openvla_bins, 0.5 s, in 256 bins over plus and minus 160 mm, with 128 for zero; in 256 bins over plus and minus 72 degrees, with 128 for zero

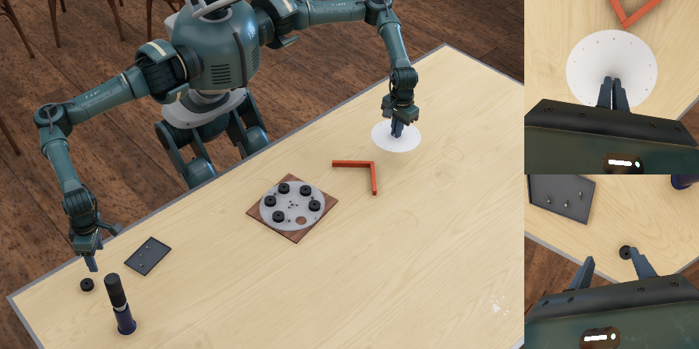R -439 218 1691, 3 71 70, -1 70 -71, 64. L 420 -131 2003, 3 71 71, -63 -54 56, 5. Base. Camera 1432, -2 -71 -71

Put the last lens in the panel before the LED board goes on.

128 128 128 128 128 128 147 128 128 128 128 128 128 0 128 90 128
